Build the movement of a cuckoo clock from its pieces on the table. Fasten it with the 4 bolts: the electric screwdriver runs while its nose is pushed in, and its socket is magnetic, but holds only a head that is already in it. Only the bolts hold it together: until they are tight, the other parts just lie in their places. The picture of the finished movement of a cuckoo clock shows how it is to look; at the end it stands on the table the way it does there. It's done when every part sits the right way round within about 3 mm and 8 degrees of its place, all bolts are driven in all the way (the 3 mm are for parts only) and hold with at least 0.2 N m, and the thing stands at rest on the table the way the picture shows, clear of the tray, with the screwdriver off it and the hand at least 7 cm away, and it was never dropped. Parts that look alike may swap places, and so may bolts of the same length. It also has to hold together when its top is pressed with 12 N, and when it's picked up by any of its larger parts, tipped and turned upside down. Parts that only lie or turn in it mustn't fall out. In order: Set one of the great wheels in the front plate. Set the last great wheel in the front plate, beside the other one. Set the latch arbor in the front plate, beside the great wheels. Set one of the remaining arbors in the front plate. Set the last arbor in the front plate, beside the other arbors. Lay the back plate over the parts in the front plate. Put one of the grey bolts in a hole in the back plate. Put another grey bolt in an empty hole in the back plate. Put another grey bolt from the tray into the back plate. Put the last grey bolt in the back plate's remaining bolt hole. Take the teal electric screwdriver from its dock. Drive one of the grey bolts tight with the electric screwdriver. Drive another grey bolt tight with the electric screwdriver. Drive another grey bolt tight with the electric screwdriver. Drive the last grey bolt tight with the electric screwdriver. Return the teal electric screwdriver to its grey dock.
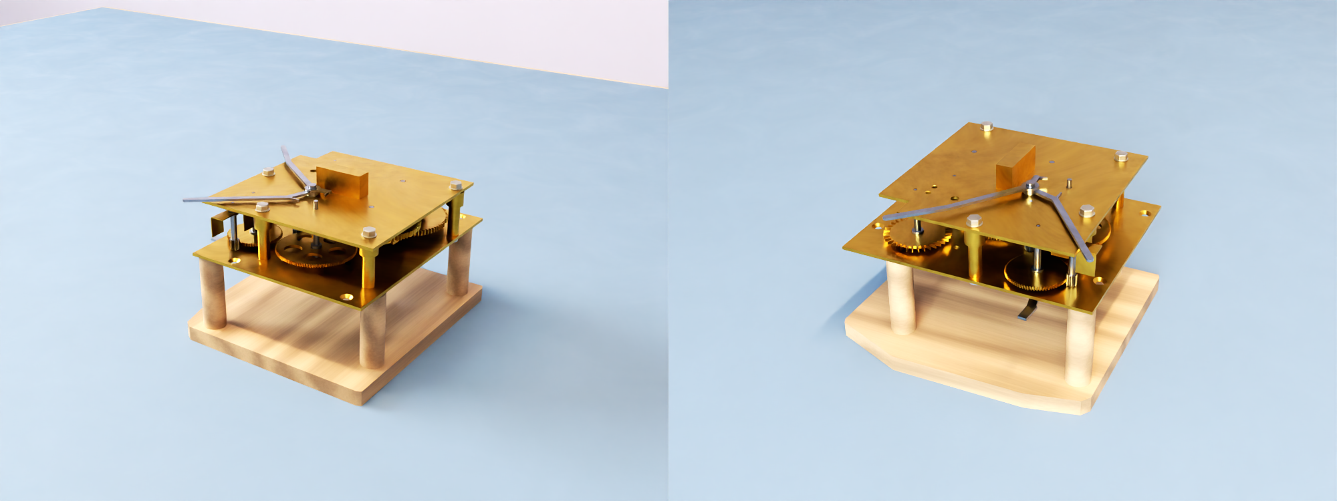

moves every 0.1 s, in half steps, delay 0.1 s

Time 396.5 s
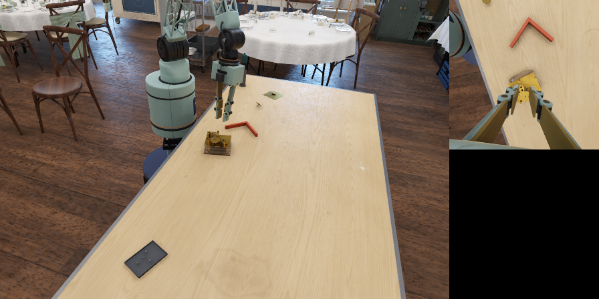C536 R503673557491599490576501435030e475488617

B522546499
B523550499
B524553500
B525556500
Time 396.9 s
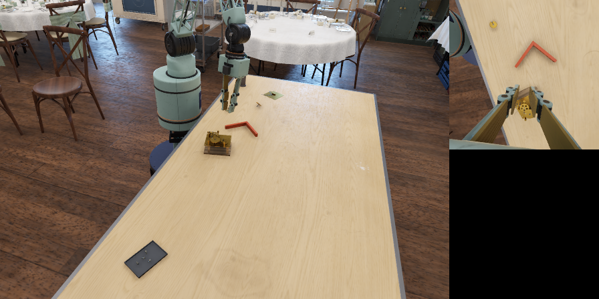C536 R511673580491599490576500435030e483488639

B526559500
B528560500
B529562500
B529564500
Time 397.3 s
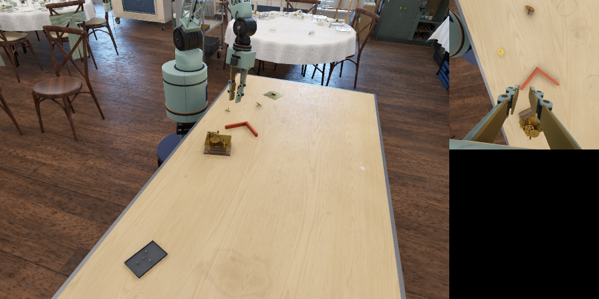C536 R521673607491599490576501435030e493488666

B530565500
B530566500
B530568500
B531568500
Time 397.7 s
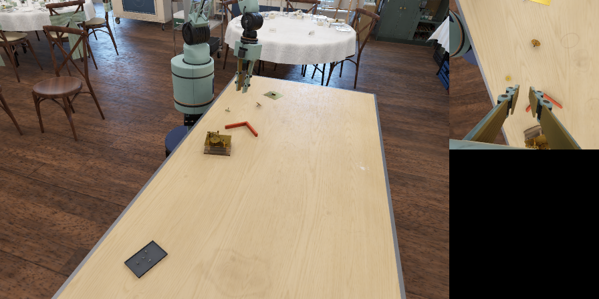C536 R531673637491599490576500435030e503488696

B531568500
B530567499
B531567499
B531566500
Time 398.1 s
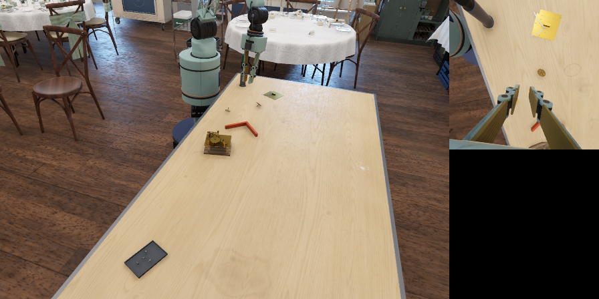C536 R542673667491599490576500435030e514488727

B530566500
B528564500
B528562500
B528560500
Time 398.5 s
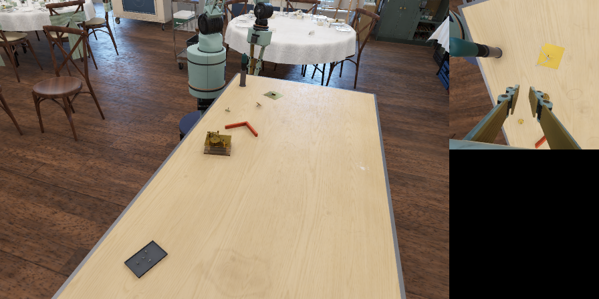C536 R552673696491599490576500435030e524488756

B526558500
B525556500
B524552500
B522550500
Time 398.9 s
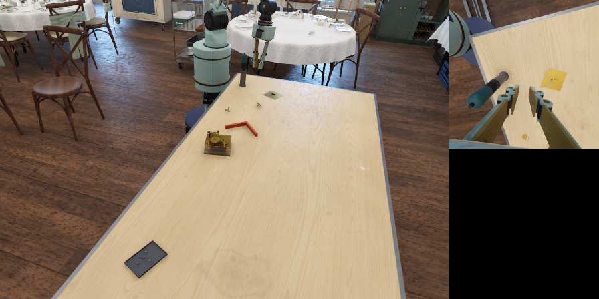C536 R562673722491599490576500435030e533488782

B521546500
B520543500
B517539500
B516535499
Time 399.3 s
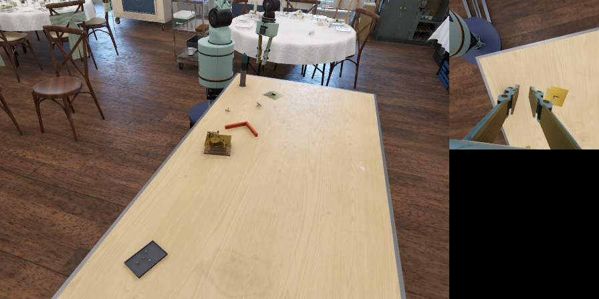C536 R568673742491599490576500435030e540488801

B515531500
B512527500
B510523500
B508518500
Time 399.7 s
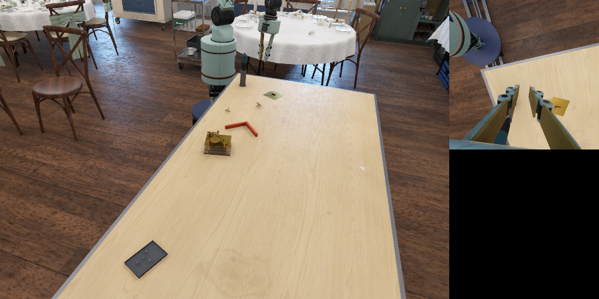C536 R573673754491599490576500435030e544488814

B506514500
B504509500
B502505500
hold
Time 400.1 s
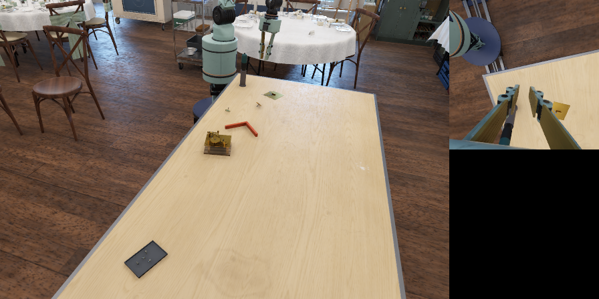C536 R574673759491599490576500435030e546488818

hold
hold
hold
hold
hold
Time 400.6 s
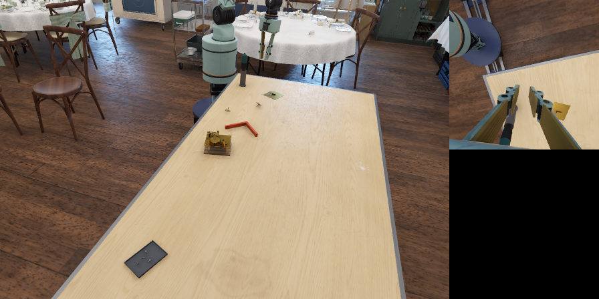C536 R574673759491599490576500435030e546488818

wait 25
R499500498
R502500480500502500500
R507500455500506500500
R512502427500512497500
R513500406500516497500
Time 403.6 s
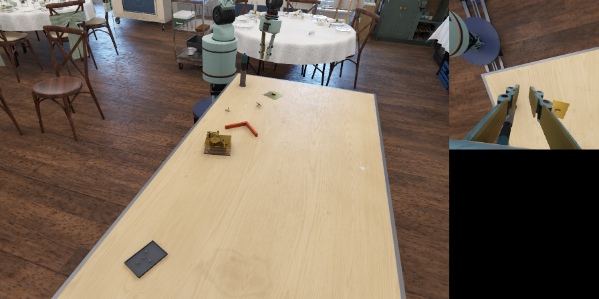C536 R575673752491599491574500433030e547491813

R514500395499520496500
R515502391497524497500
R505500391497526497500
R498500392496526495500
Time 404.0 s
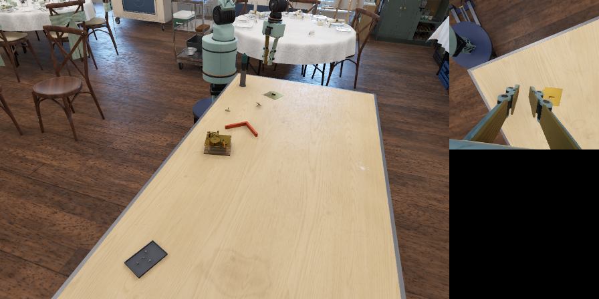C536 R578673729492599494562500421030e548498799

R484500393495528494500
R477500394496528495500
R465500396496530495500
R459500401495532497500
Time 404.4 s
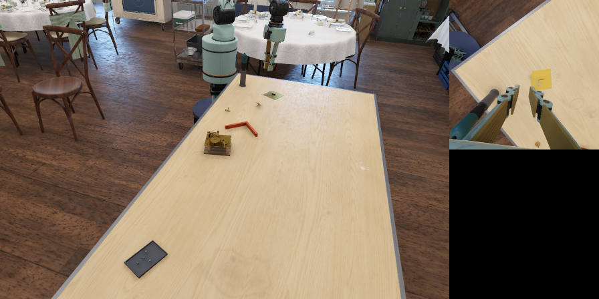C536 R574673706494600496544499410030e544506785

R453500404495532497500
R455500402496532495500
R455500402496532495500
R455502402497534497500
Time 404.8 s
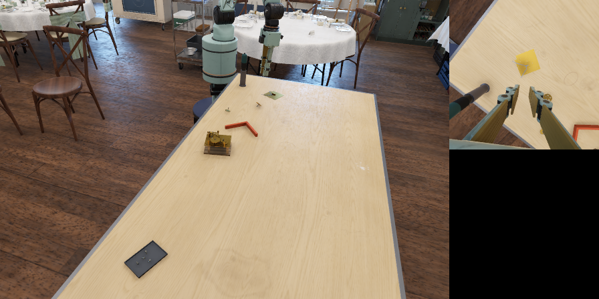C536 R564673685496600497520498402030e538514773

R452506402497534497500
R449510405496532498500
R441514411497530500500
R435522416499530498500
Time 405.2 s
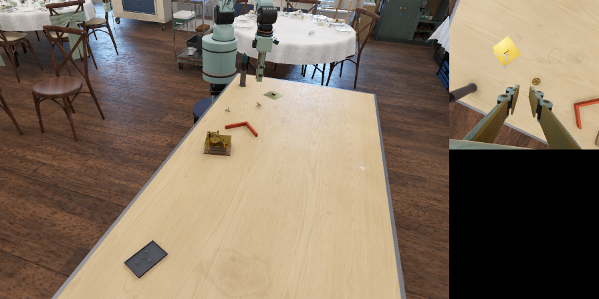C536 R553674664498600499495499400030e532525759

R429534424497530497500
R424540434496528498500
R420544445497524500500
R418548449497522500500
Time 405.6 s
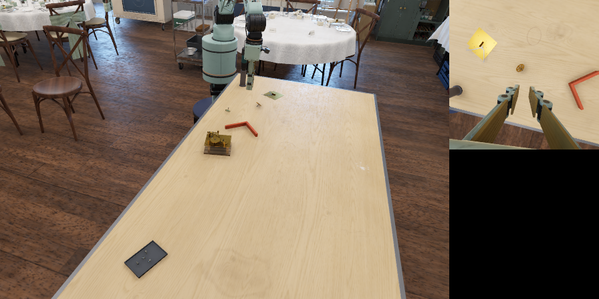C536 R537681649499600501473501404030e522538747

R423548452497520500500
R429542455497518500500
R441536463497514500500
R454528473496508501500
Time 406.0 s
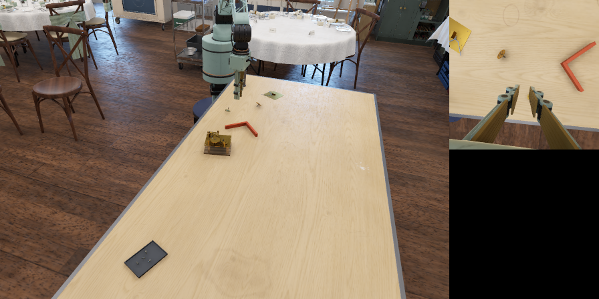C536 R521691639500600502459502409030e513549739

R473516483496504501500
R491506495
hold
hold
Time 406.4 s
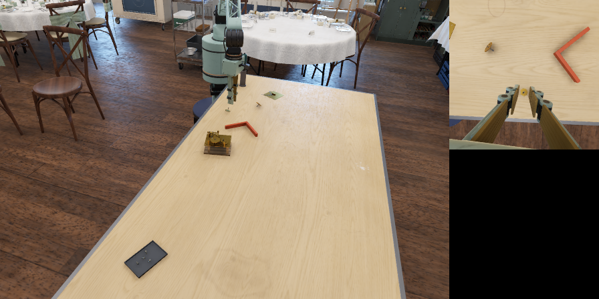C536 R516694636501600501457501410030e511550738

hold
hold
hold
hold
hold
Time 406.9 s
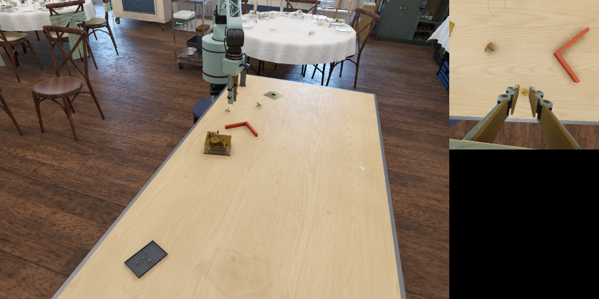C536 R516694636500600500457500410030e511550738

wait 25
R501506502498504507500
R504516502493510516500
R510522502488514523485
R510524502485516528500
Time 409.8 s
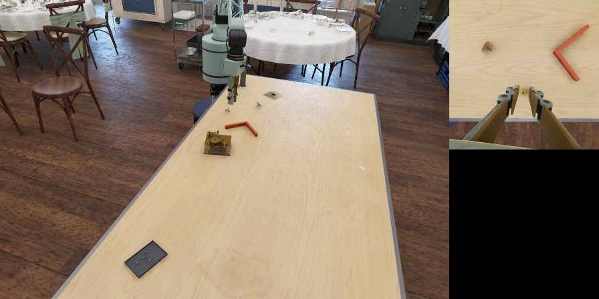C536 R516696636493600497453494412030e516549739

R508520504486514524500
hold
R500500500
R500498500498500501500
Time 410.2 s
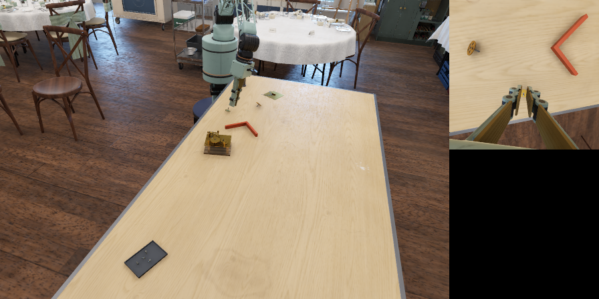C536 R517699636480598491448482417015e522548740

hold
hold
hold
hold
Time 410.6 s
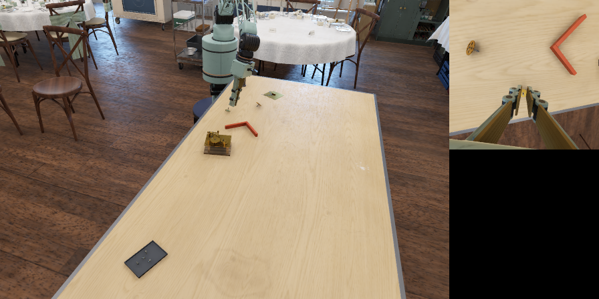C536 R517699636480597490448481417015e523548740

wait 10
R499502498
R494512499
R486530502503500500500
R481542503504500502500
R486534502
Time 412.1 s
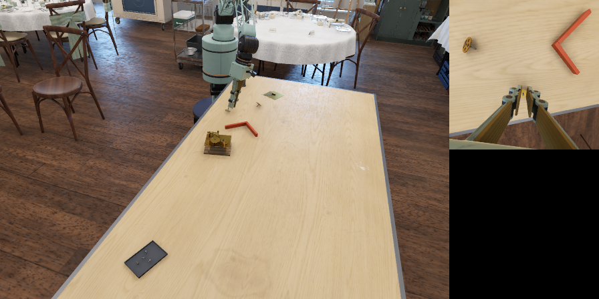C536 R515705637479598492448482417015e522552738

R494514502
R498500501500500500500
hold
hold
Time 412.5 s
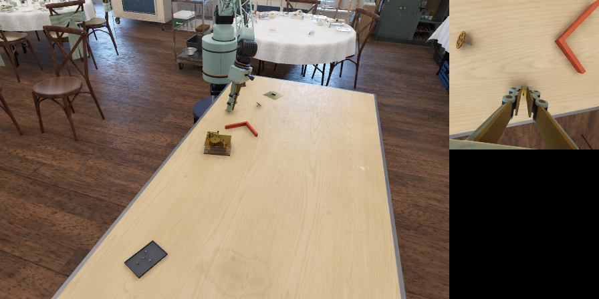C536 R514707637479598493448483417015e521553737

hold
hold
hold
R500500500500500500485
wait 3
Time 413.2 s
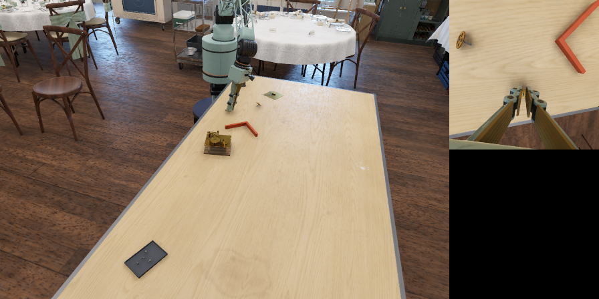C536 R514707637479598493448482417004e521553737

hold
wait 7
R500490500
R500470500
R500456500
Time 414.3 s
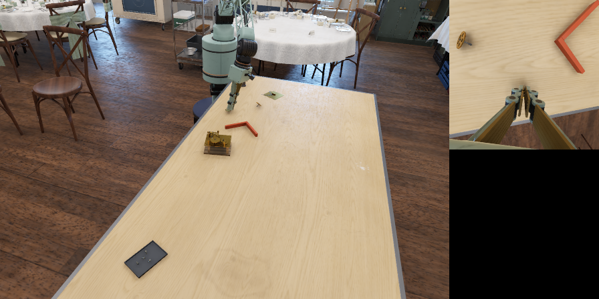C536 R514704637479598492448482417003e521551738

R500454500
R500466500
R500482500
hold
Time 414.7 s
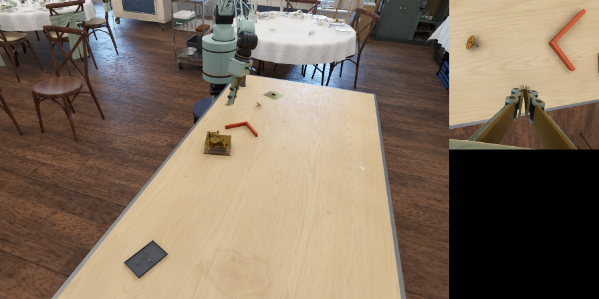C536 R514696637479598492448482417003e521547741

hold
hold
hold
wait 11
R496500501
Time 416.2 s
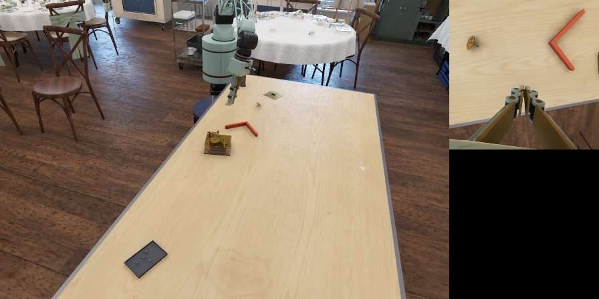C536 R514696637479598493448482417003e521548740

R480494507
R460488515
R444482521
R439482520
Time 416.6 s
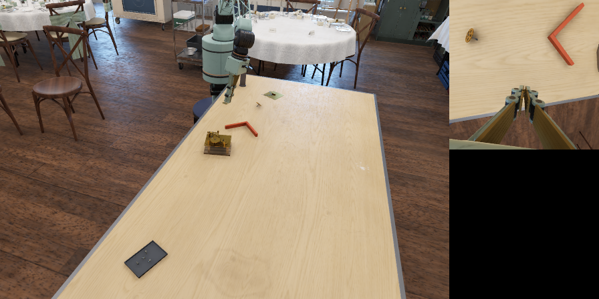C536 R507694640479597492448482417003e516543743

R444484518
R460488515
R479496510
R496498501
